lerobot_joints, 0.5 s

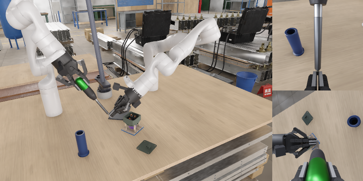R joints 8 4 13 114 -35 61 7, 408 -205 291, 14 48 -87, -22 -84 -50, 32. L joints -13 70 -71 98 30 31 55, 440 -91 133, -19 -73 -66, -97 25 0, 2. Camera 1184 -330 605, -82 39 -43, 45 89 -3
{"right_j1.pos": 7.9, "right_j2.pos": 3.7, "right_j3.pos": 13.2, "right_j4.pos": 114.3, "right_j5.pos": -35.0, "right_j6.pos": 61.0, "right_j7.pos": 7.1, "right_grip.pos": 38, "left_j1.pos": -12.7, "left_j2.pos": 69.6, "left_j3.pos": -71.3, "left_j4.pos": 97.8, "left_j5.pos": 30.2, "left_j6.pos": 30.6, "left_j7.pos": 54.7, "left_grip.pos": 2}

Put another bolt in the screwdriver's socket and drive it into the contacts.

{"right_j1.pos": 7.9, "right_j2.pos": 3.6, "right_j3.pos": 13.2, "right_j4.pos": 114.3, "right_j5.pos": -35.1, "right_j6.pos": 61.0, "right_j7.pos": 7.1, "right_grip.pos": 0, "left_j1.pos": -12.4, "left_j2.pos": 69.6, "left_j3.pos": -71.3, "left_j4.pos": 97.4, "left_j5.pos": 30.1, "left_j6.pos": 30.7, "left_j7.pos": 54.7, "left_grip.pos": 0}
